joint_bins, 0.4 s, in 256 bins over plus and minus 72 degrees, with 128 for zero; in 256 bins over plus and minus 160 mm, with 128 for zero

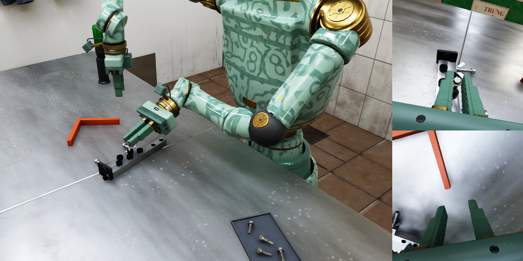R joints 127 47 -128 113 -104 78 -108, 477 -247 111, -1 0 -100, -59 -81 1, 34. L joints 59 3 -86 93 15 -114 -55, 559 -41 63, 93 9 -35, 9 -100 -1, 13. Torso joints 237. Base. Camera 951 760 613, -52 -68 -51, -79 61 0

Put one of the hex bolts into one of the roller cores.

128 128 128 128 128 128 128 78 128 128 128 128 128 128 128 17 128 128 128 128
